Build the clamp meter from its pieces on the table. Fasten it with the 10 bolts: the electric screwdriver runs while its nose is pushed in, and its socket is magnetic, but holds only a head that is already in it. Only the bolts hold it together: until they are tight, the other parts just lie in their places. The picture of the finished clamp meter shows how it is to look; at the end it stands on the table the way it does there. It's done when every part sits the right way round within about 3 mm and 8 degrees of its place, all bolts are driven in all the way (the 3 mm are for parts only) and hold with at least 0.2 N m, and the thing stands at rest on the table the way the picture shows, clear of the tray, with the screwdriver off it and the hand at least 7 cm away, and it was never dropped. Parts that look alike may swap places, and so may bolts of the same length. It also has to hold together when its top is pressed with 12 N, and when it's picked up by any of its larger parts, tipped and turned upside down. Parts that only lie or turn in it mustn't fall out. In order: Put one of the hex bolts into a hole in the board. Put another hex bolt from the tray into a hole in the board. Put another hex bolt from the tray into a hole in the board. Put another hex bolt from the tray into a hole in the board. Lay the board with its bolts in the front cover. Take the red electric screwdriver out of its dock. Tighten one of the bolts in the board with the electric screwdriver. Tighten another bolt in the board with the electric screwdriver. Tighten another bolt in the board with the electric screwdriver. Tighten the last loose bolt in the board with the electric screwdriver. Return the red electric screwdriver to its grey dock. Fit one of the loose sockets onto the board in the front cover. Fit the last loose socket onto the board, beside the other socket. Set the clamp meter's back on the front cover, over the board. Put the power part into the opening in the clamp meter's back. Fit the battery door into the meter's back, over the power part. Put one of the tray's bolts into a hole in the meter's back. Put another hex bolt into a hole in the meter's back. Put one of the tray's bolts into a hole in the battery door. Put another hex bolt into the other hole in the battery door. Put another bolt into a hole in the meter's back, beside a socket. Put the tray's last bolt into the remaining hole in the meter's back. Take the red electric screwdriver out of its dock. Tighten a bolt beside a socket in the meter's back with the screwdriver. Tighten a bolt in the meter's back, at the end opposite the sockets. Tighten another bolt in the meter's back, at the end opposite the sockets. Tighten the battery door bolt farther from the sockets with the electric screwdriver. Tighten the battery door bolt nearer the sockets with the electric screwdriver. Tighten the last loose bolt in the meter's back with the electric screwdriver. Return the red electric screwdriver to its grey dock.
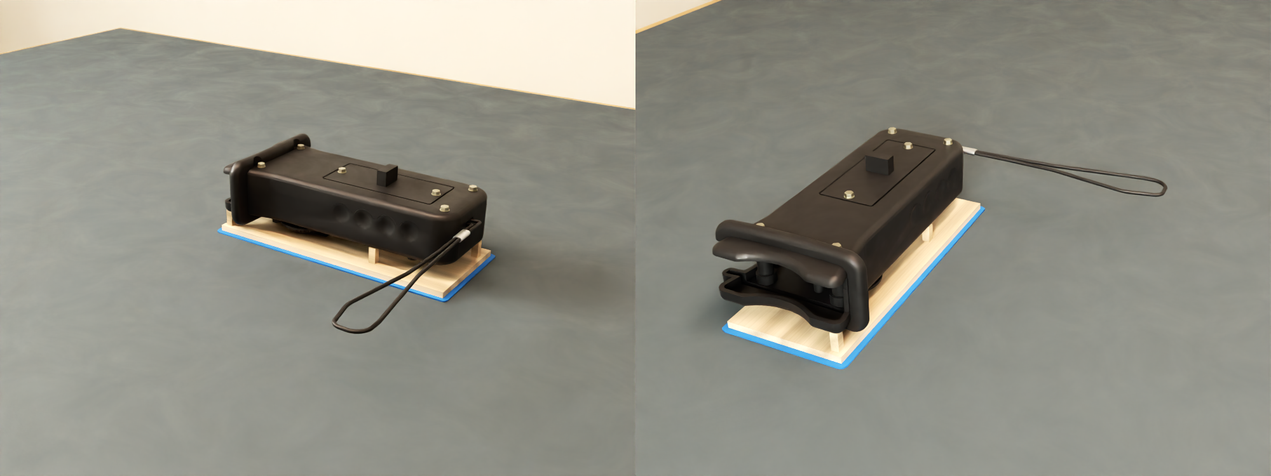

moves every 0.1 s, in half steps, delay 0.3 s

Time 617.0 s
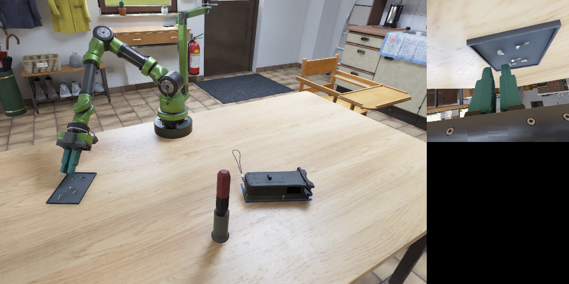C531 R385639422497566425600502498012e393554526

R504500501500488500500
hold
hold
hold
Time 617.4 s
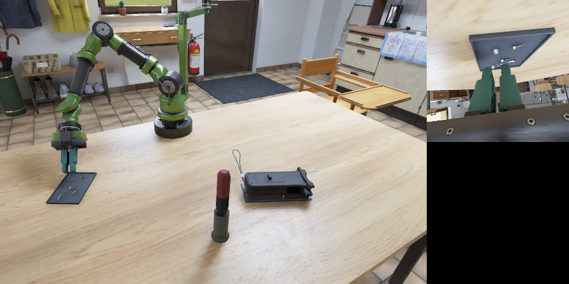C531 R387638422517564425598499522012e395548519

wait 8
R500502500
R502510498
R502518498
R502520498
R502520498
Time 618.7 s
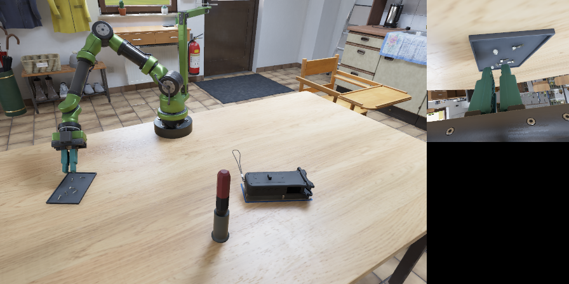C531 R387639422517564425597500522012e395549519

R502516498
R500512500
R500506500
hold
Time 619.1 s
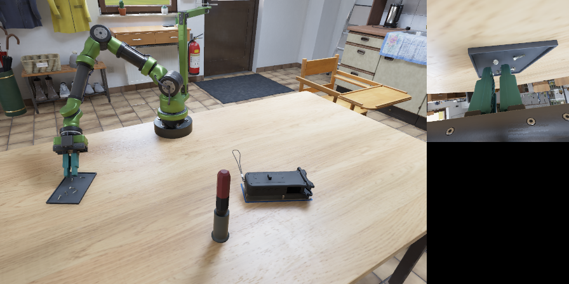C531 R387644421517564425597500522012e392553519

R500500500500500500488
hold
hold
hold
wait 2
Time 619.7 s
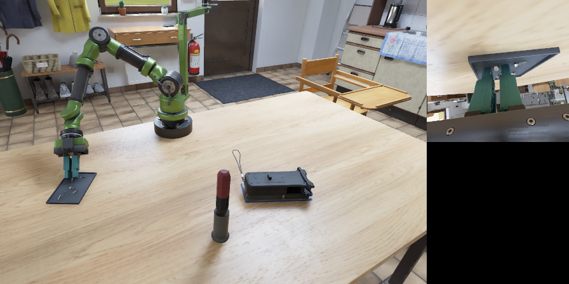C531 R387645421517564425597500522012e392554519

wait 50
R500496500
R502482500502502500500
R506468501504506497500
R517462503507518495500
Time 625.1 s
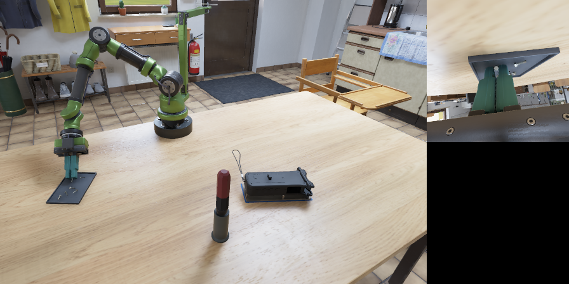C531 R387645421517564425597500522006e392553519

R525460504513532494500
R535462507517544493500
R544462507519550495500
R546458507518554499500
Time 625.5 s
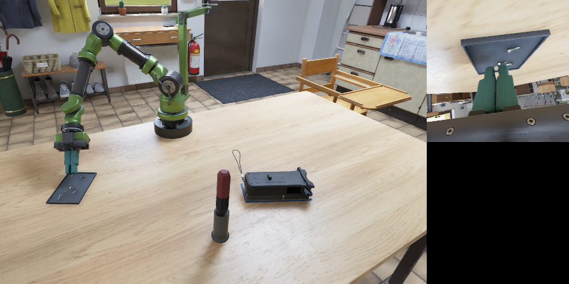C531 R390638422511567427599496512006e400543518

R545454505515558504500e604432465
R542454499509558503500
R540452494504558501500
R542452497500558502500
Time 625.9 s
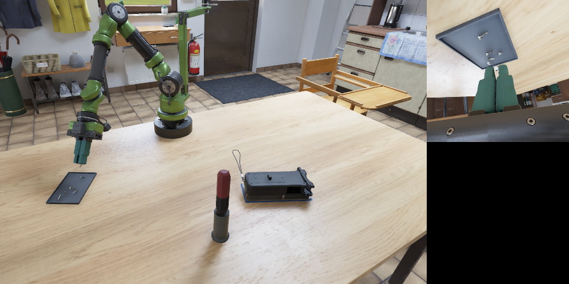C531 R398629423489576436597495478006e414531515

R548452509498558500500
R554454522496558499500
R558456531498556498500
R554460536503556491500
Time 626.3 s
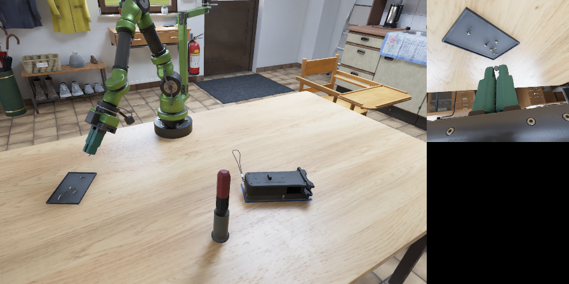C531 R407619423461578450578498437006e435520508

R548464533507554483500
R545468529508552476500
R544470525508552472500e487502494
R544470525508552470500
